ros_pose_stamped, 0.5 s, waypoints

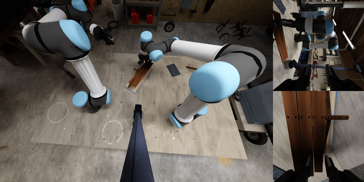R 462 -33 151, 8 -4 -100, 50 87 0, 30. L 463 225 368, -57 -82 0, 0 0 100, 34. Camera -103 4 839, 37 3 -93, 7 -100 0
right_pose: {position: {x: 0.4618, y: -0.0328, z: 0.1508}, orientation: {x: 0.258, y: 0.965, z: -0.011, w: 0.046}}
right_gripper: {position: 0.0302}
left_pose: {position: {x: 0.4632, y: 0.2248, z: 0.3680}, orientation: {x: 0.675, y: -0.214, z: -0.211, w: 0.673}}
left_gripper: {position: 0.0343}

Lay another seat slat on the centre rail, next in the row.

right_pose: {position: {x: 0.4628, y: -0.0369, z: 0.1867}, orientation: {x: 0.254, y: 0.966, z: -0.010, w: 0.046}}
right_gripper: {position: 0.0342}
left_pose: {position: {x: 0.4631, y: 0.2247, z: 0.3681}, orientation: {x: 0.675, y: -0.214, z: -0.211, w: 0.674}}
